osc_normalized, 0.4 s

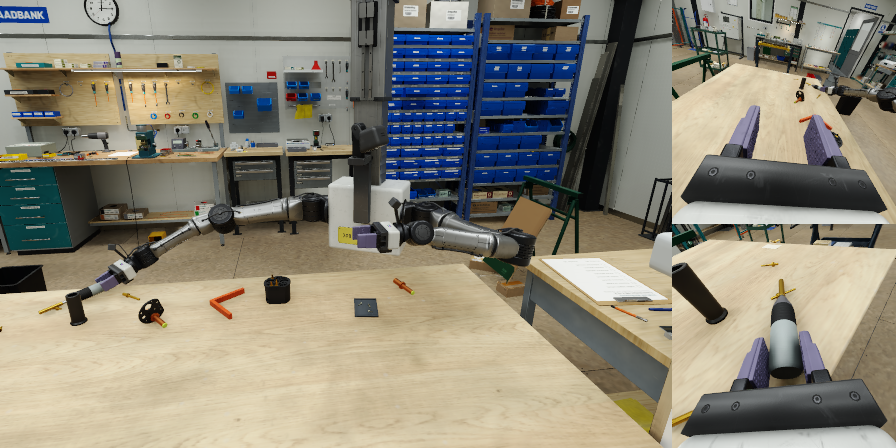R 584 -843 37, 89 -33 -31, -35 -94 0, 37. L 513 112 311, 50 -87 1, -87 -50 0, 56. Base. Camera 1494 408 689, -89 -33 -32, -35 94 -1

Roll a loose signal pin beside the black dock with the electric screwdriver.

[-0.160, 0.044, 0.001, -0.004, -0.002, 0.237, 1.00, 0.000, 0.000, 0.000, 0.000, 0.000, 0.000, -0.19, 0.000, 0.000, 0.000]
